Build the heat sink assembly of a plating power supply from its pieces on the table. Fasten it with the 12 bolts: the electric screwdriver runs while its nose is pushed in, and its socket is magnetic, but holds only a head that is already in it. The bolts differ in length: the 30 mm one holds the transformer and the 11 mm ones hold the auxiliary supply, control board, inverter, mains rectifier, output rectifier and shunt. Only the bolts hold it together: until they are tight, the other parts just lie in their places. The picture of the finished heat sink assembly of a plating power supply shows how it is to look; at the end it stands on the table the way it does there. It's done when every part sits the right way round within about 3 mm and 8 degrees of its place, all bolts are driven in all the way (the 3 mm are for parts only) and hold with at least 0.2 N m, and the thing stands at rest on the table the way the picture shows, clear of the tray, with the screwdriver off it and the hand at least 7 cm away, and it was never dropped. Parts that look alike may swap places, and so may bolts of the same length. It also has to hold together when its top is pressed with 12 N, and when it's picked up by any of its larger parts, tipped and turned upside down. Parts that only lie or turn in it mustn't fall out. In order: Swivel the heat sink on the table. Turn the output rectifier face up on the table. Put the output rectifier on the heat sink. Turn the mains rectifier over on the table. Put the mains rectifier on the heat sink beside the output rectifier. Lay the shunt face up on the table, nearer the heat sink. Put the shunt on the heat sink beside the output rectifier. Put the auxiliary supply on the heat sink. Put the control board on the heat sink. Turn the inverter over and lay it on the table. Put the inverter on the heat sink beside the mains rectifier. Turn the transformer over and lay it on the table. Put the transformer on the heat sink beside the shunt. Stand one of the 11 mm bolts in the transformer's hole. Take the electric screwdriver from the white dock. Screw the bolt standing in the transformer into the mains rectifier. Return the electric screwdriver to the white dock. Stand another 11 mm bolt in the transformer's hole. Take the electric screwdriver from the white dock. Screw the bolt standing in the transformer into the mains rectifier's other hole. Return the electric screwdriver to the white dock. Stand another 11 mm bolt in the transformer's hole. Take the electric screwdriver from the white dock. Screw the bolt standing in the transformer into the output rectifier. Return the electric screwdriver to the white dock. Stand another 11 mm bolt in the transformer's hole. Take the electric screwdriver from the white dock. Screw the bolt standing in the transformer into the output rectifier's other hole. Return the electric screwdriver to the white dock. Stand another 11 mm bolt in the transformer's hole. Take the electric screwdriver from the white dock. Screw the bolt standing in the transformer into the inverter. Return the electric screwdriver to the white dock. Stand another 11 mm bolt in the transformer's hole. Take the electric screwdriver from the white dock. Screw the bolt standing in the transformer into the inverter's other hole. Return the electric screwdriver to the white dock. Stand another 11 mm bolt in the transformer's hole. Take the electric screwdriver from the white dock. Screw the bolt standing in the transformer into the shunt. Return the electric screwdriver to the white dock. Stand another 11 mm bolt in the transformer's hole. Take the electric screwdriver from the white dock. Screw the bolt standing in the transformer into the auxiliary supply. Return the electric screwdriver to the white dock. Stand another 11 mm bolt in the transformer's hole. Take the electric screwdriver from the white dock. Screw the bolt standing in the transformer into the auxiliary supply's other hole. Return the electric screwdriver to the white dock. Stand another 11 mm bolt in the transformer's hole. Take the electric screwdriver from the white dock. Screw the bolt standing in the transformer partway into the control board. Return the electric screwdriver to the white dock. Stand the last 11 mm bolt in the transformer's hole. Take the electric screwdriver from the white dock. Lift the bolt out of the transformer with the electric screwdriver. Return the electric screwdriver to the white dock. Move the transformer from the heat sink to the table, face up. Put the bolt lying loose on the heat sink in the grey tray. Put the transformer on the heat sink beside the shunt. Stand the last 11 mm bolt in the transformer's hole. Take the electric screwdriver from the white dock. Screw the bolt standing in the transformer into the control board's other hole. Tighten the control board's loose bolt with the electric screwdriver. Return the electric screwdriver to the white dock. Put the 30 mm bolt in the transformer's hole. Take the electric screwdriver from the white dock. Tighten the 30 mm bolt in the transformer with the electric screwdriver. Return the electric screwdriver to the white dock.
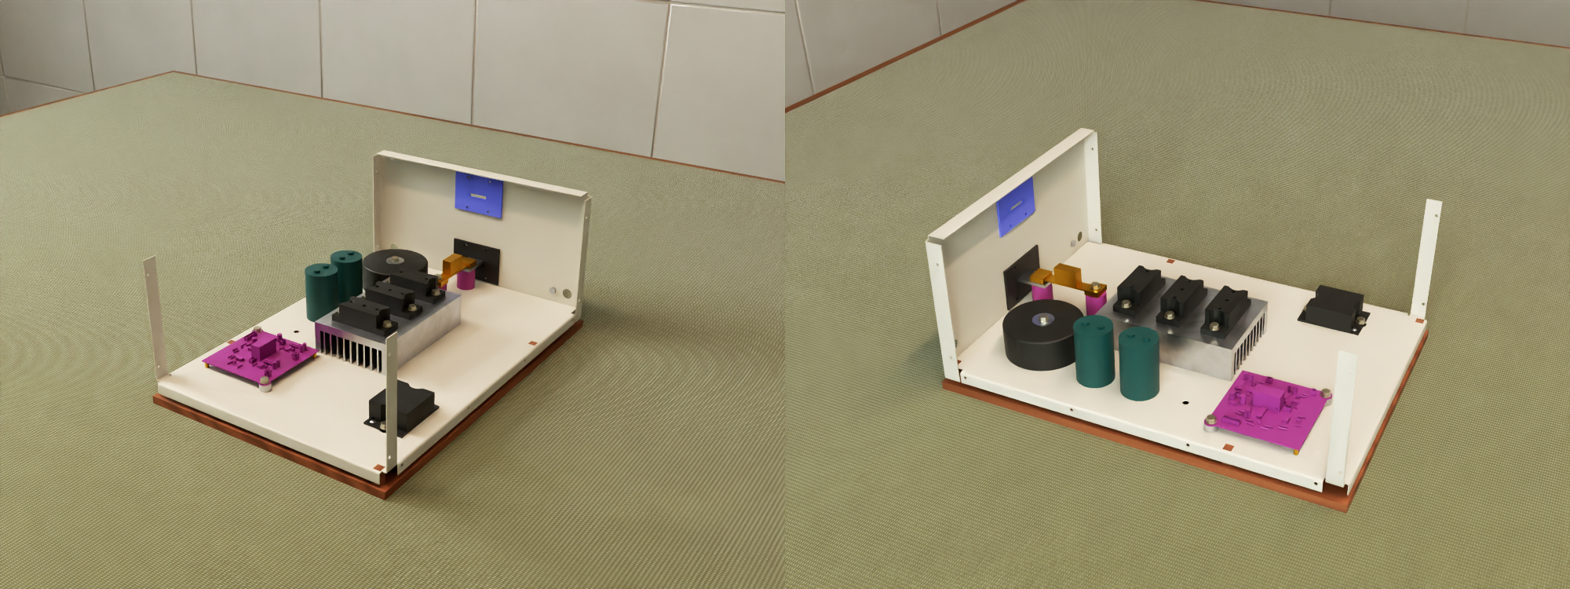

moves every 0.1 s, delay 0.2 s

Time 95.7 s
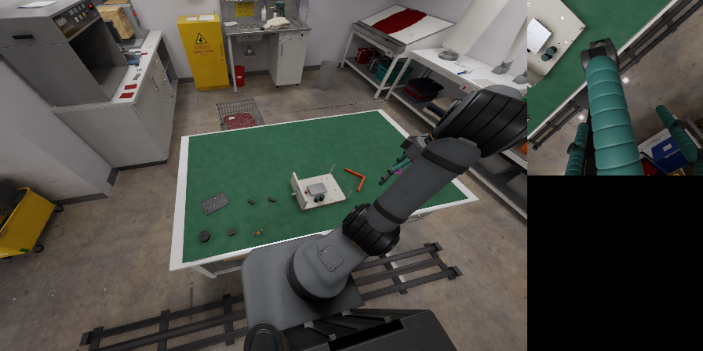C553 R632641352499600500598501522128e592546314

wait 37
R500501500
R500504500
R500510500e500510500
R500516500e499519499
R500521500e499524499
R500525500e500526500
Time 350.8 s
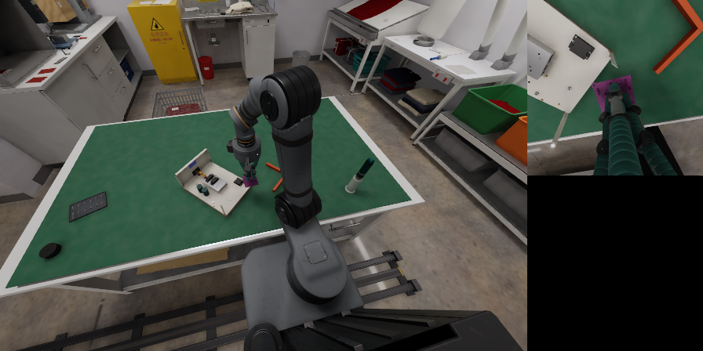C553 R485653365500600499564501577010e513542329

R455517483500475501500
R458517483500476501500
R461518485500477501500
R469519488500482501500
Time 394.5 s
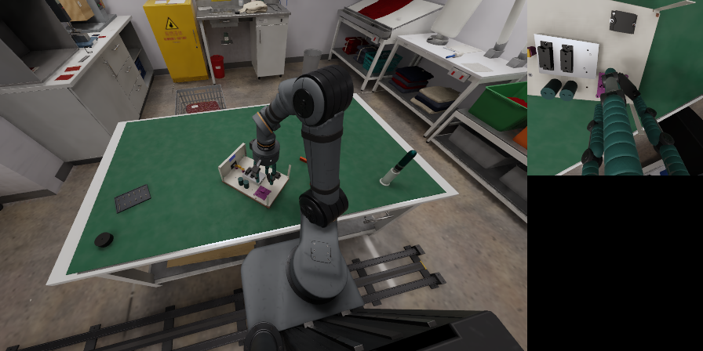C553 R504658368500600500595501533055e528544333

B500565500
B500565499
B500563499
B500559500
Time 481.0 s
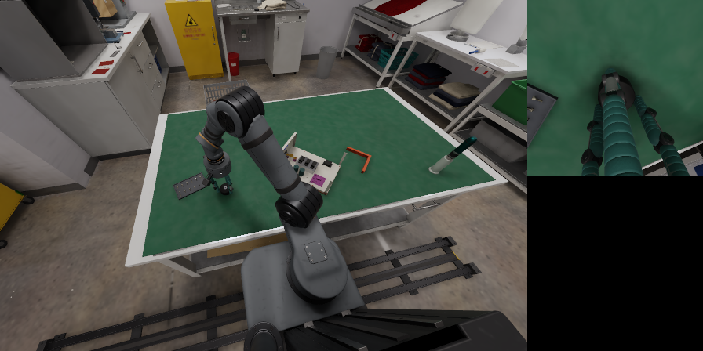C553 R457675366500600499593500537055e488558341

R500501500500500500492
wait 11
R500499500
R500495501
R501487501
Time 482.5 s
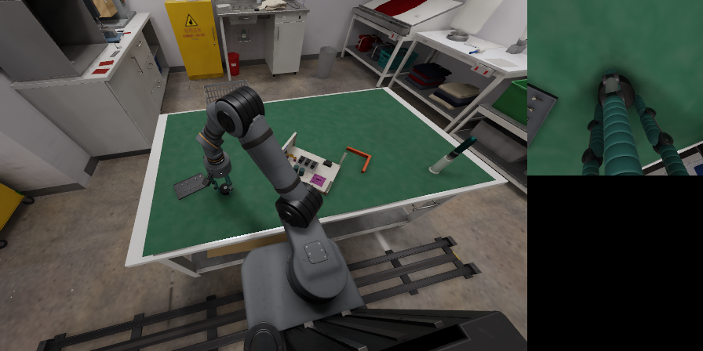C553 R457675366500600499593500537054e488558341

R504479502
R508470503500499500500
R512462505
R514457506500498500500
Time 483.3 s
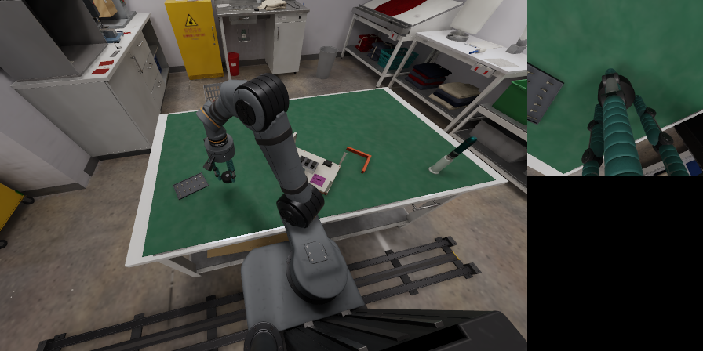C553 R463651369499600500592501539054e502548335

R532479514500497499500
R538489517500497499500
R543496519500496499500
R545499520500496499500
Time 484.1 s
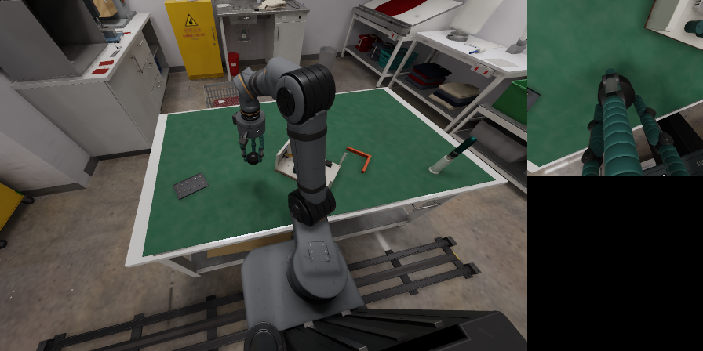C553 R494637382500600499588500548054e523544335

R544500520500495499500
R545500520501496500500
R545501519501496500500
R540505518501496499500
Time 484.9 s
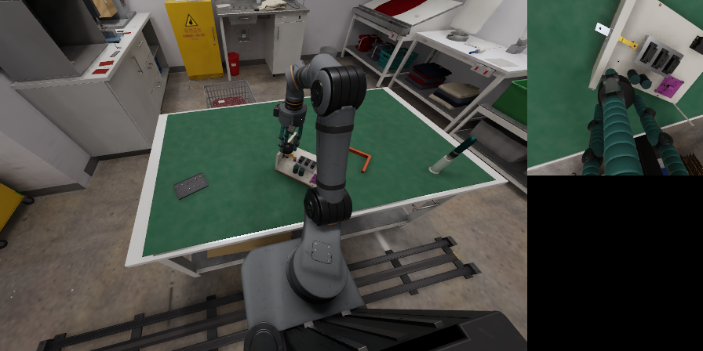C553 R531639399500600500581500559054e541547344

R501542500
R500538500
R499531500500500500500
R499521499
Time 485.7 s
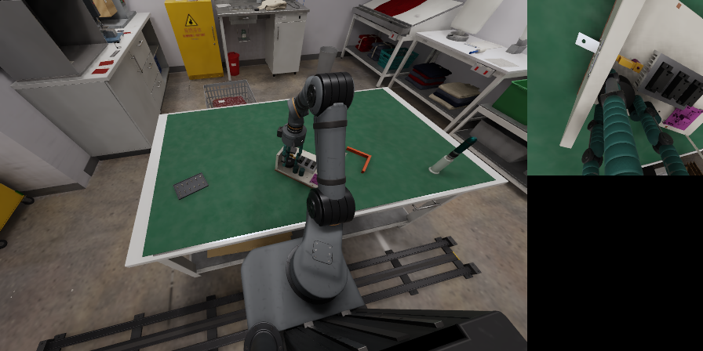C553 R534666401501600500580500560054e541555356

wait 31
R499501500
R499502501
R499504501
R500505500501500500500
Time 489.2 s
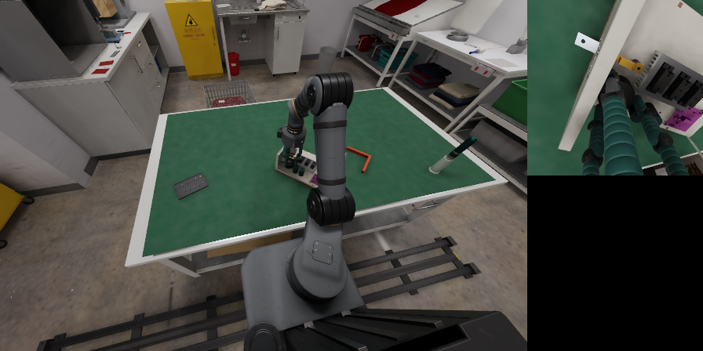C553 R534667401500600500580500560054e541555356

R500505500
R499504500
hold
R500501500
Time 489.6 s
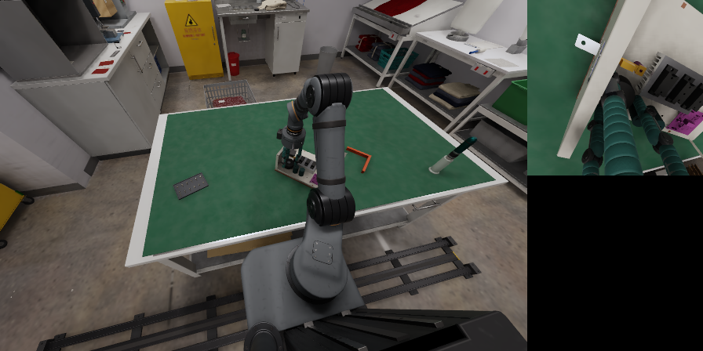C553 R534669401501600501580499560054e541556357

hold
hold
hold
hold
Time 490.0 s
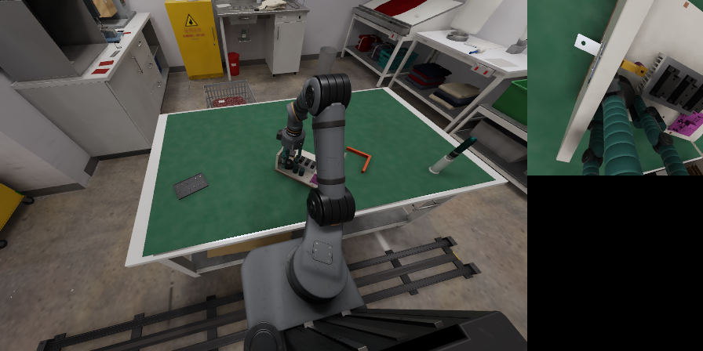C553 R534670401500600501580499560054e541556357

hold
R500501500
R500502500
R500502500
R500500500
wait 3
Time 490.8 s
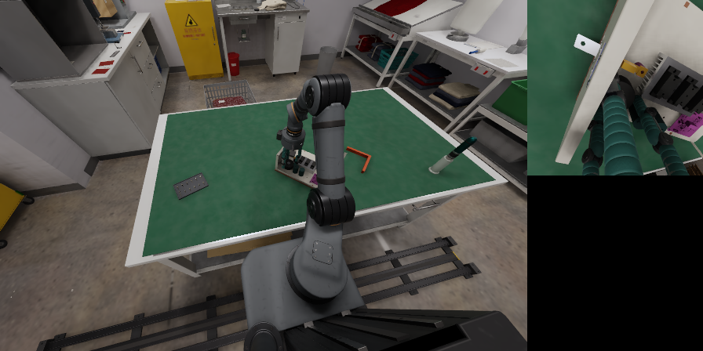C553 R534670401500600501580499560054e541557357

hold
hold
hold
R500500500500500500515
R500500500500500500506
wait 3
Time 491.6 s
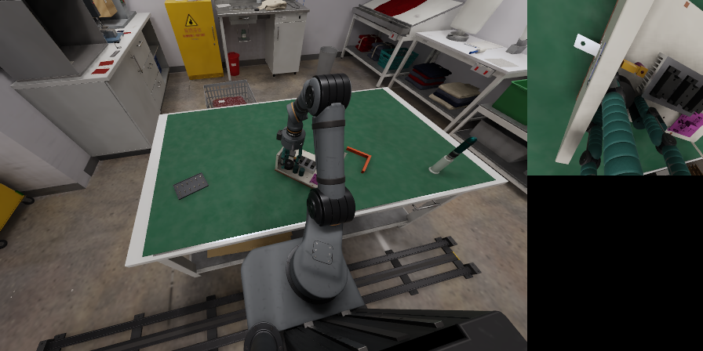C553 R534670401501600501580499560061e541557357

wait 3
R500499500
R500496500
R500493500
R500489500
R500485500
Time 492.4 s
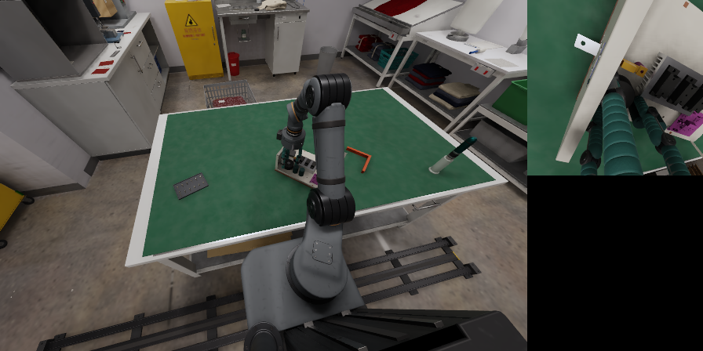C553 R534669401500600501580499560060e541556357

R500485500
R500489500
R500495500
hold
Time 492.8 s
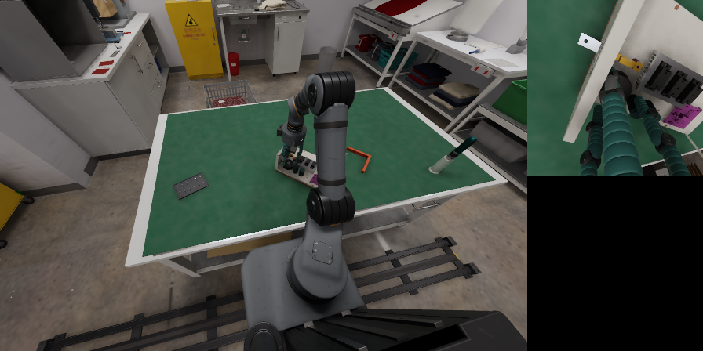C553 R534664401500600501580499560060e541554354

R500500500
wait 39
R500499500
R500494500
R500487500
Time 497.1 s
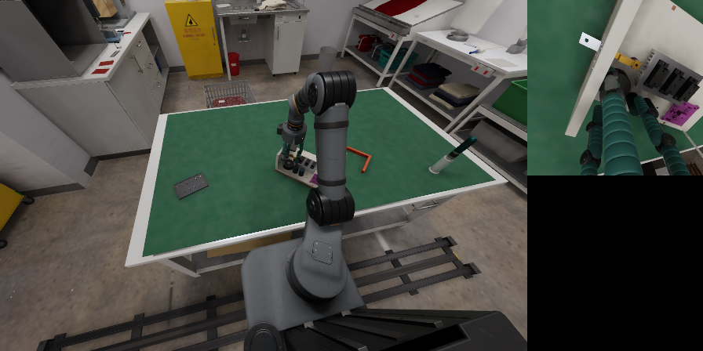C553 R534662401500600501580499560060e541553353

R500476500
R500465500
R497460500
R493461499499499500540
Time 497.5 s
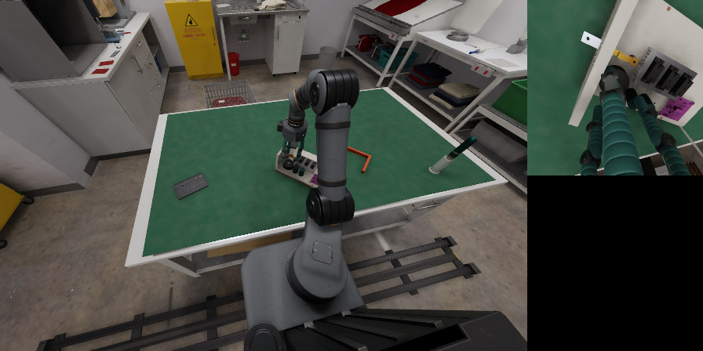C553 R534656401500600501580499560060e542551350

R484469497499498500540
R474479495500498500540
R465489493500497500540
R459497491499496500540
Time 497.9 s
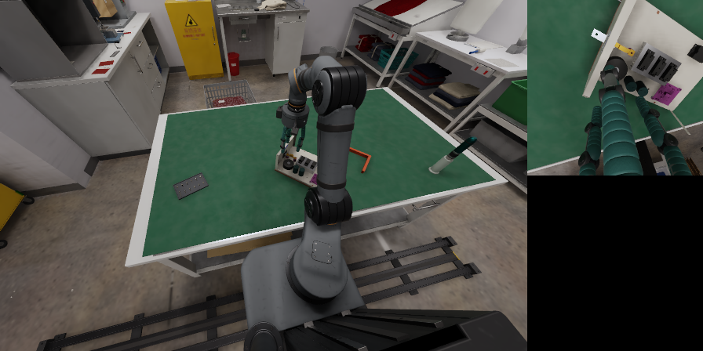C553 R531640400500600501579500561069e541547345

R457500491499495500500
R457500491500495500500
R456500490500495500500
R456500491500495500500
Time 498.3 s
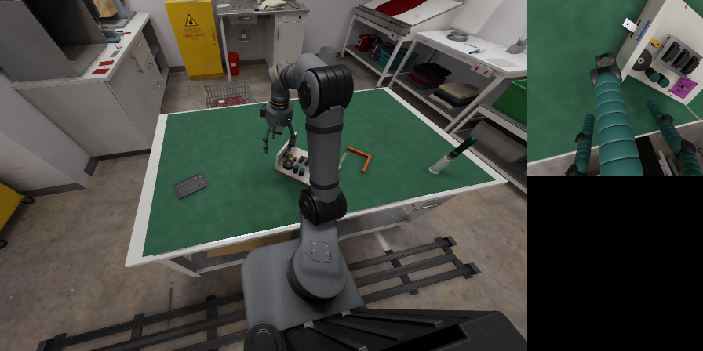C553 R514637396500600500576500565105e532547343

R456500491500496500500
R455500490499496500500
R454500490500495501500
R453501490500495501500
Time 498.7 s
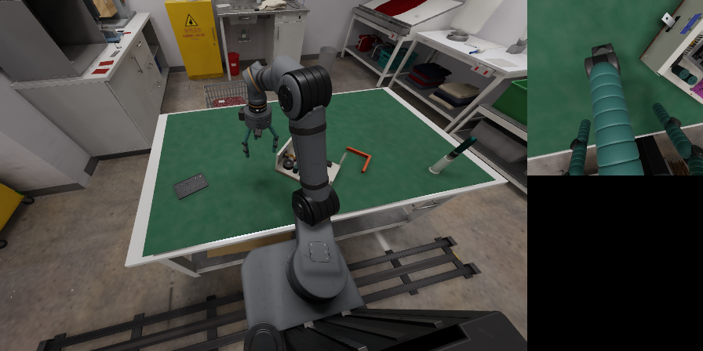C553 R495637392501600500571499570118e521547342

R452500490500495500500
R452499490500495500500
R452500490500495501500
R453500490500495501500
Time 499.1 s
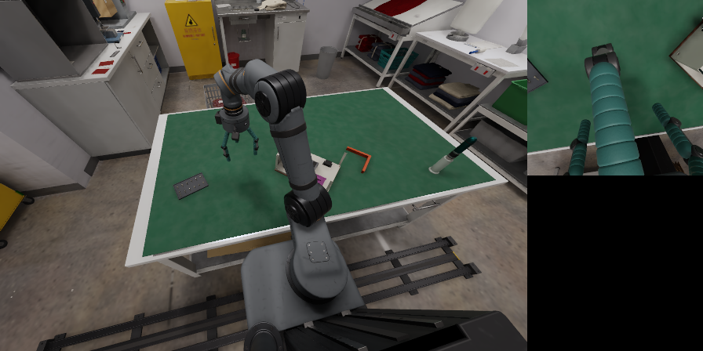C553 R474637388501600500566500575118e508550343

R452500491500495501500
R451500491500495501500
R452501491500495500500
R452502490500495500500
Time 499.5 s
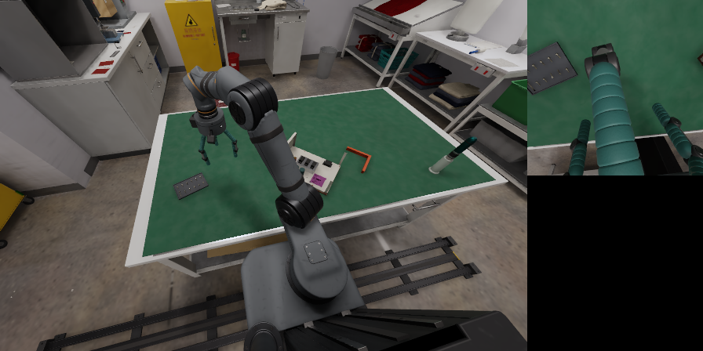C553 R456637384501600499561500579118e494555343

R454507491501495501500
R458513491501495501500
R464523492500496501500
R468532494500497501500
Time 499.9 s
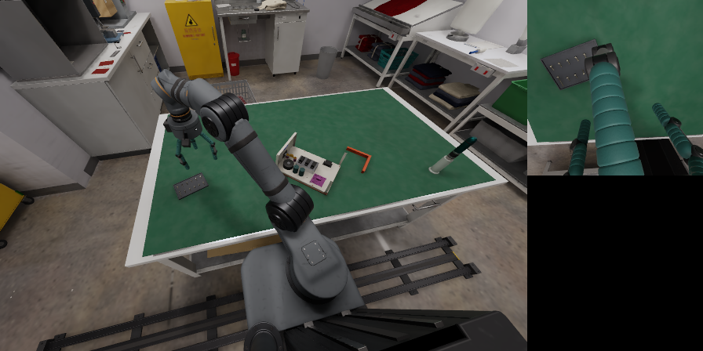C553 R432638379501600499554500584118e477563342

R472538495501497501500
R474539495501497501500
R476537495500498501500
R479532497500498501500
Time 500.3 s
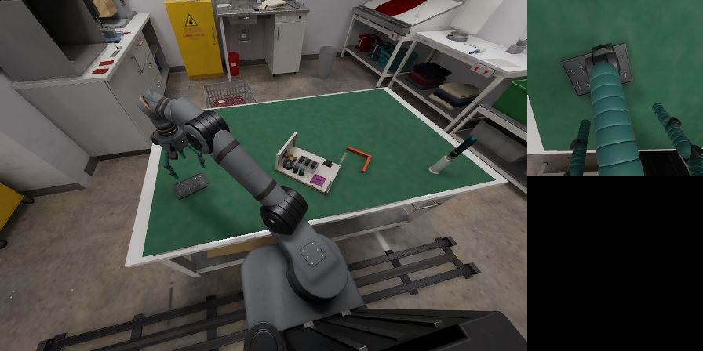C553 R418651376501600499549500587118e465574342

R484524498
R490515499501499501500
R496506500
hold
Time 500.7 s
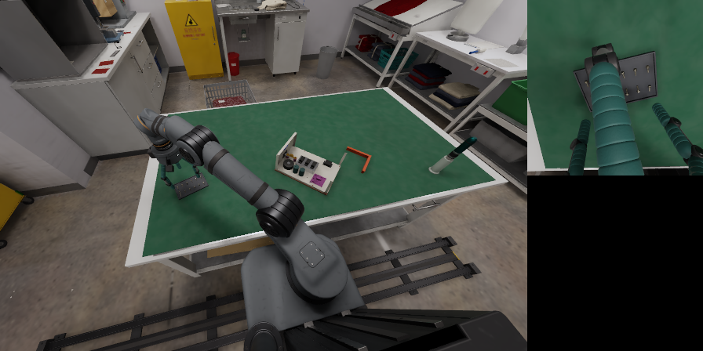C553 R409665373501600499546501589118e457585342

R500500501
hold
hold
hold
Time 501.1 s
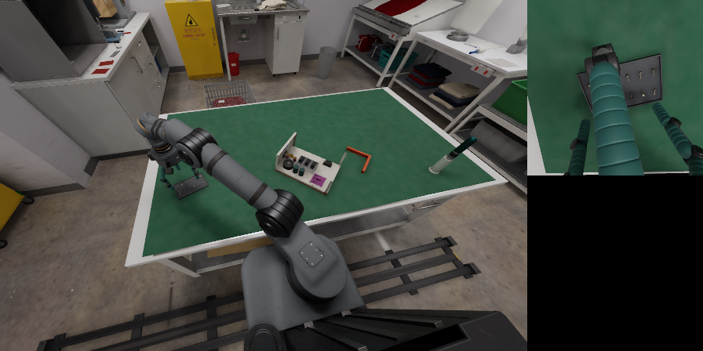C553 R408667373500600499546500589118e456586342

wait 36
R499500500500500500460
R499500500500500500460
R500500499500500500460
R500500499500500500460
R500500500500500500460
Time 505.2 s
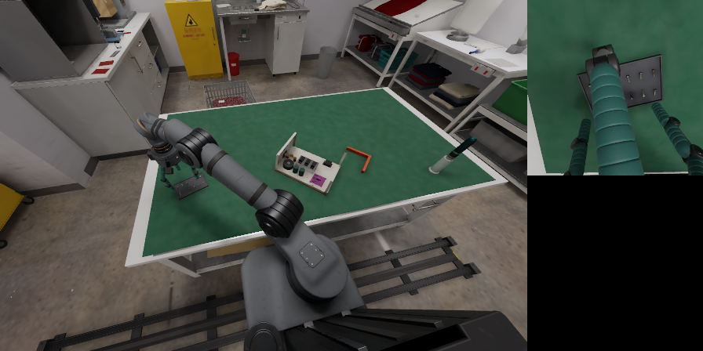C553 R407667373500600499546501589112e456587342

R500500500500500500460
R500500500500500500460
R500500500500500500460
R500500500500500500467
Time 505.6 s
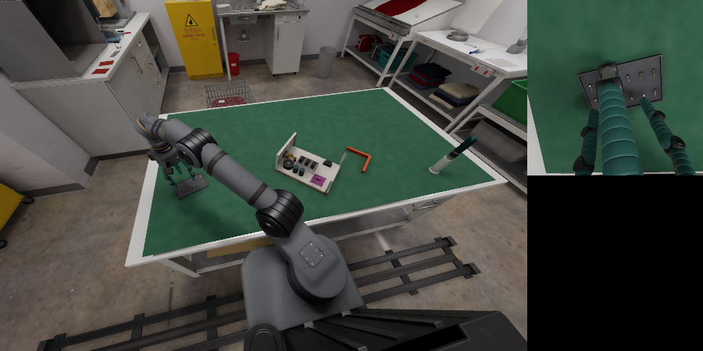C553 R408667373500600499546500589076e456586342

hold
hold
hold
hold
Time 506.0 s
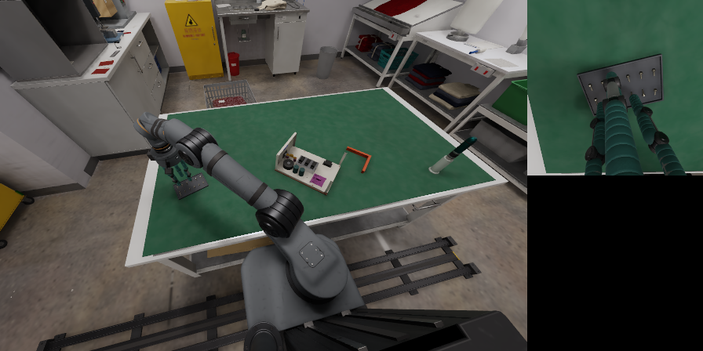C553 R407667373500600499546501589044e456586342

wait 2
R500501499
hold
R500501498
hold
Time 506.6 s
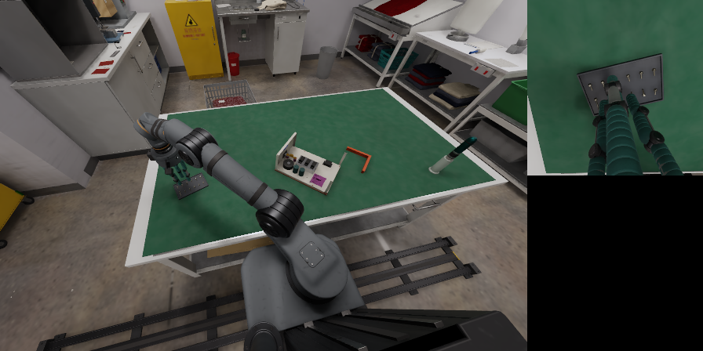C553 R408667373500600499546501589034e456586342

R499501498
R500501498
R500501498
R500501498
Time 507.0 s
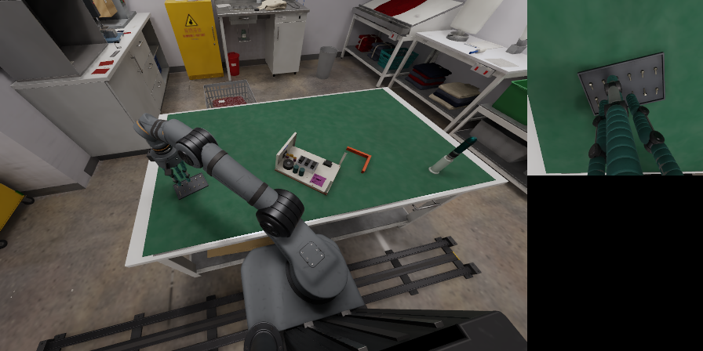C553 R407668372500600499546500589034e456586341

R500501498500499500500
R499501498
R499502497
R499505493
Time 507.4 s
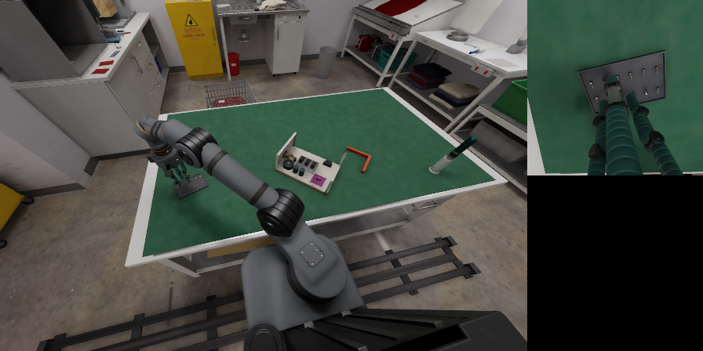C553 R407668371500600500545500589034e457585341

R499507489
R499507488500499500500e503499497
R500507489
R500505493
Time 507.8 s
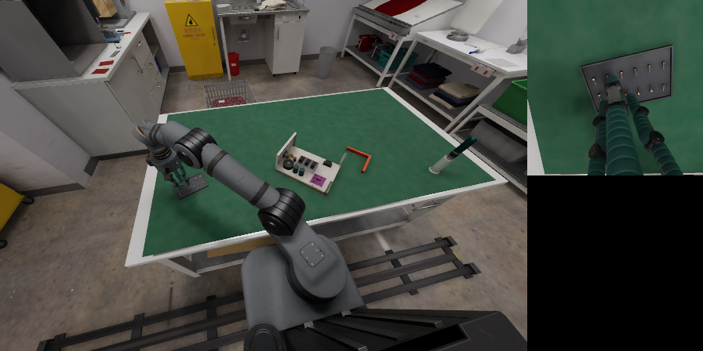C553 R407670368500600499545500589034e457585339

R500502496
hold
hold
R500500500
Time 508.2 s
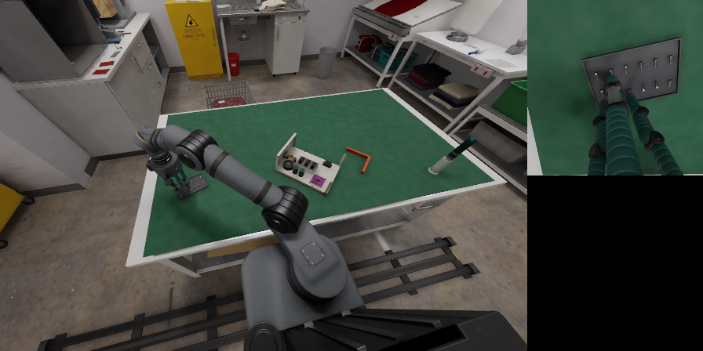C553 R407673365500600500544500590034e457586339

hold
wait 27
R501501501500503500500
R501501501500506500500
R503502501500512500500
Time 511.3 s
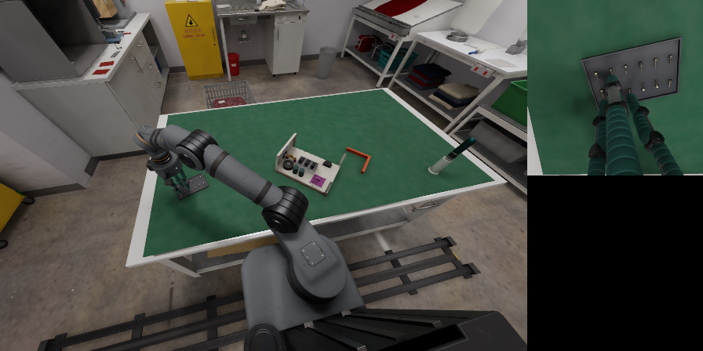C553 R407673365500600500544500590034e457586339

R504503502500518501500
R505504503500519501500
R504505502499516500500
R502505501500510500500
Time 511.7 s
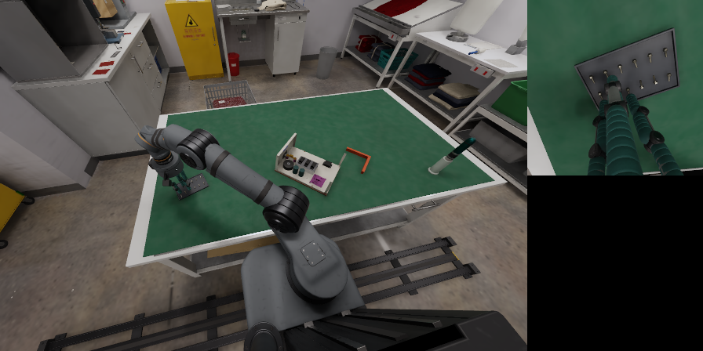C553 R408674366500600500560501580034e458585339

R501505500500505500500
R501503500
R502501501
R502500502
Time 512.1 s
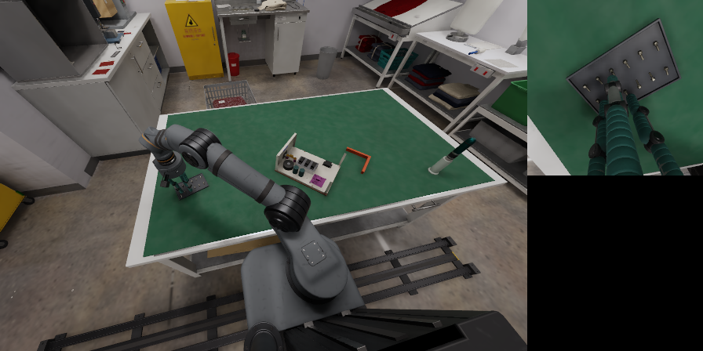C553 R409676366500600499572501569034e459586340

R503500502
R504500502
R504500502
R504500503
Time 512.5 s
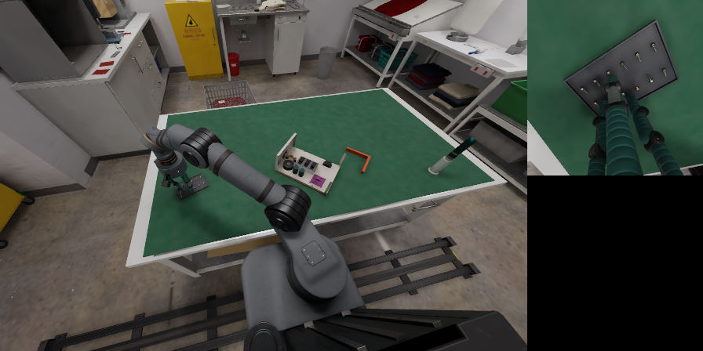C553 R410676367500600499573501569034e460585341

R504500503
R504500503
R504500502
R504499502
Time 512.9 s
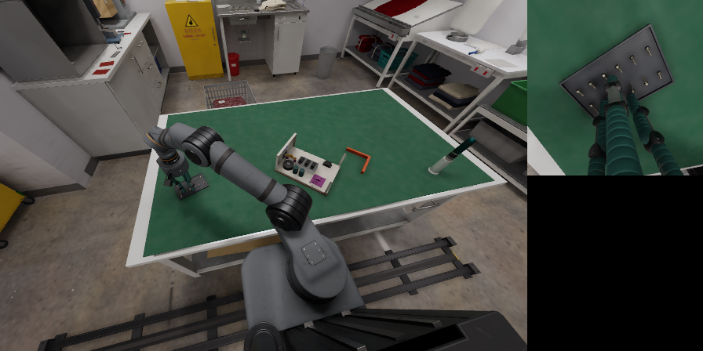C553 R412676368500600499573501569034e461585341

R503498501500499500500
R500496500500495500500
R497494499500490500500
R495493499500483500500
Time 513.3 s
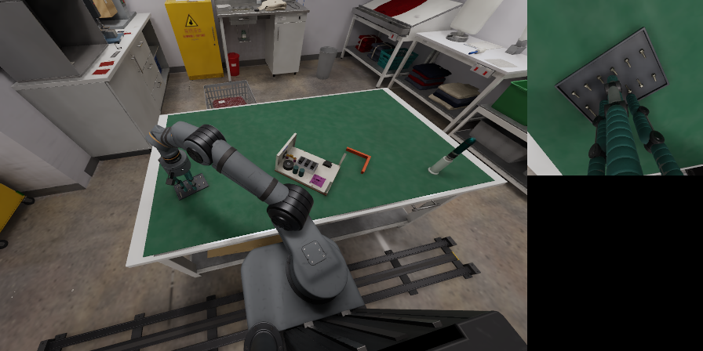C553 R414676369500600499572501569034e462584342

R493493498500478500500
R493494498500479500500
R495496498500485500500
R498498499500492500500
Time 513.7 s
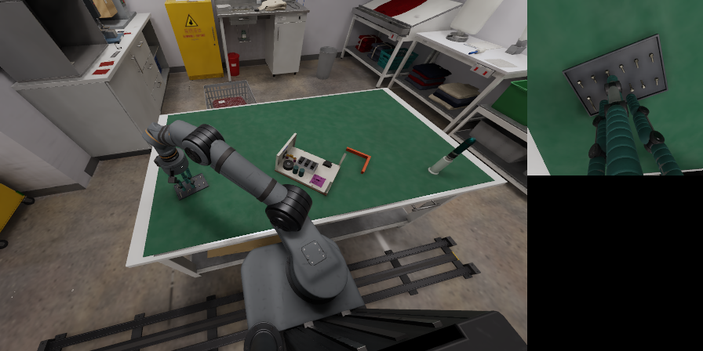C553 R412673369499600499557501582034e461583341

R500499499500497500500
R500500500
hold
hold
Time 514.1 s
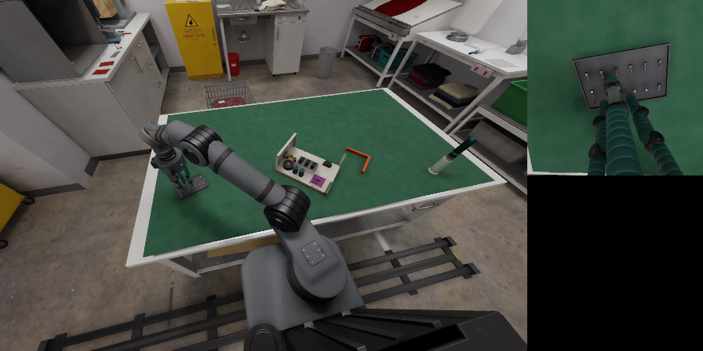C553 R410672368499600499540501592034e460583340

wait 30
R501500504501500500500
R503500509502501501500
R507500516503502502500
R509501522504503502500
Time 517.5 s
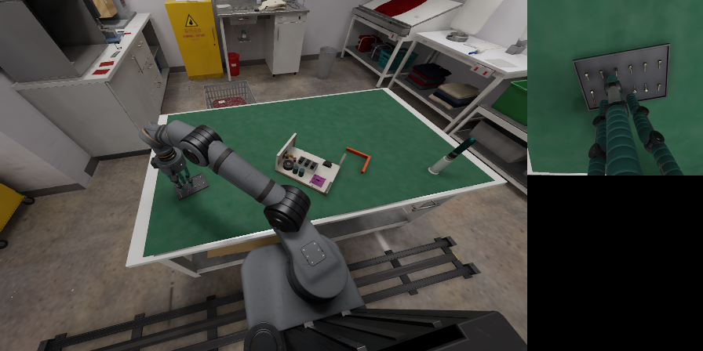C553 R410672368499600499540501592034e460584341

R510501526505504503500
R509501525505504503500
R507500520504503503500
R505500513
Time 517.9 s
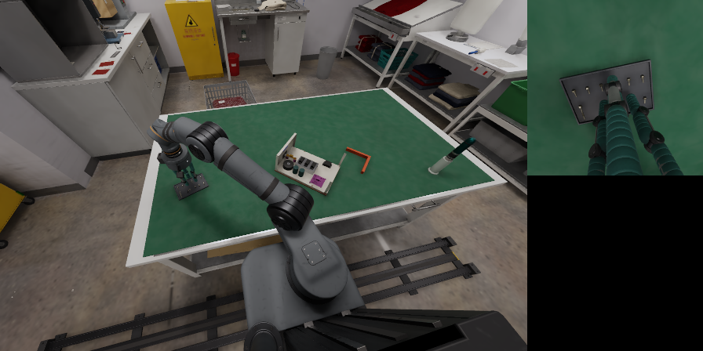C553 R414672377496600505544497590034e465582344

R502500506
hold
R500500500501500500500
hold
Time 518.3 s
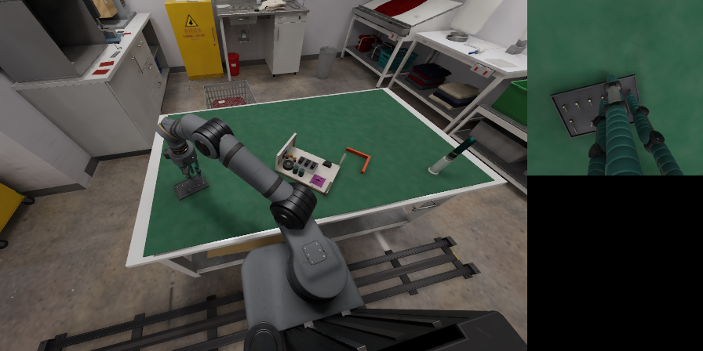C553 R416673384494599509547495588034e468582346

hold
hold
hold
hold
hold
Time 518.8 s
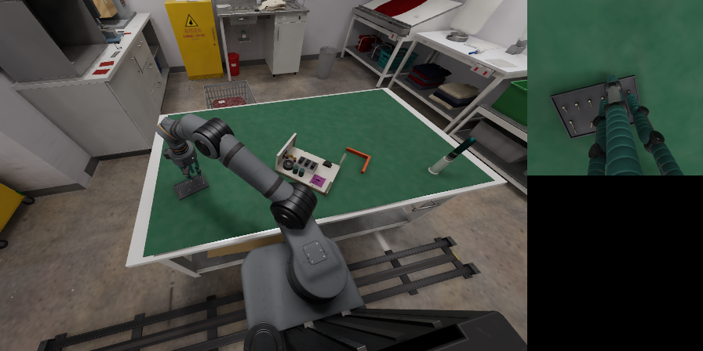C553 R416673384494599510547494588034e468581346

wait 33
R500500500500500500480
R500501500
R500502500
R500503500
R499504499
R499505499
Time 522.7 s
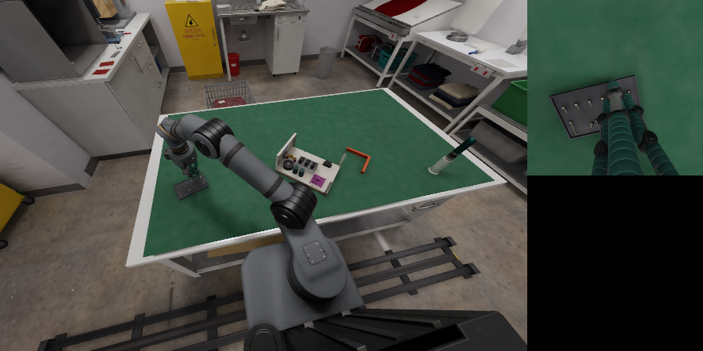C553 R416673384494599510547494588014e468582346

R500505500500501500500
R500505500
R500505500
R500504500
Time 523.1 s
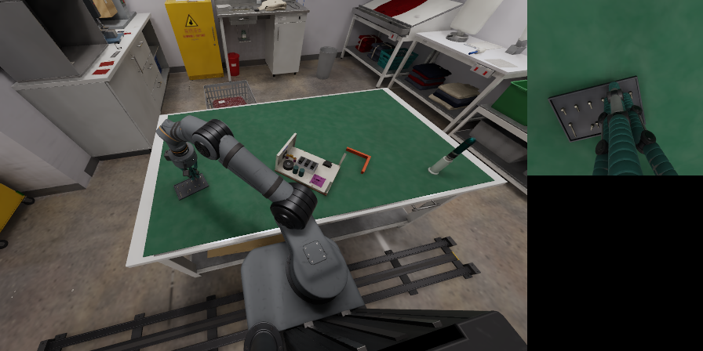C553 R416675383494599510547494588014e467583346

R500503500
R500502500
R500502500
R500502500
